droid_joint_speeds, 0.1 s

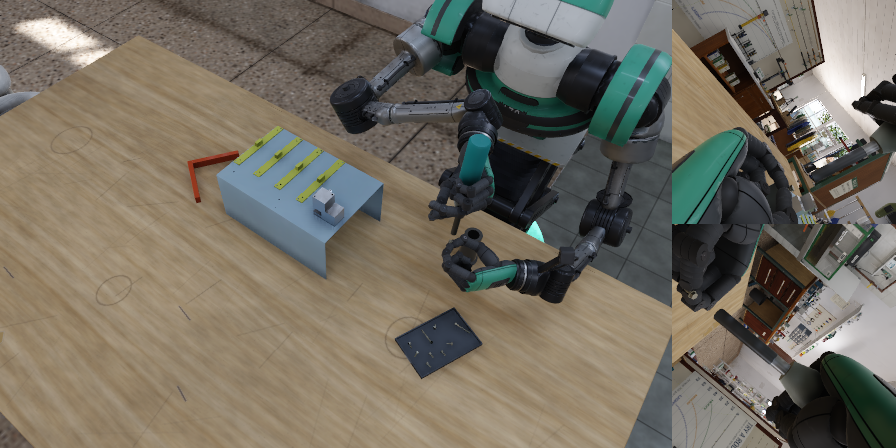R joints 86 16 -61 112 8 -78 -35, 601 50 335, 95 -31 -7, 30 94 -15, 0, tips 16 48 121, 24 47 124, 5 38 119, -9 39 74, -21 37 72. L joints 23 13 -2 107 97 -52 32, 543 60 196, -11 -97 22, -99 11 0, 0, tips 18 -40 106, 19 -52 108, 6 -43 69, -10 -41 61, -22 -40 55. Torso joints 157. Base. Camera 1146 260 1013, -50 -38 -78, -60 80 -1

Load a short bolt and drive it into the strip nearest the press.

[-0.01, 0.16, 0.13, 0.00, 0.45, 0.38, -0.26, 1.00, 0.000, 0.000, 0.000, 0.000, 0.000, 0.000, 0.000, 0.000, 0.000, 0.000, 0.000, 0.000, 0.000, 0.000, 0.000, 0.02, 0.04, 0.01, 0.08, -0.03, 0.01, 0.12, 1.00, 0.000, 0.000, 0.000, 0.000, 0.000, 0.000, 0.000, 0.000, 0.000, 0.000, 0.000, 0.000, 0.000, 0.000, 0.000, 0.000, 0.000, 0.000, 0.00]
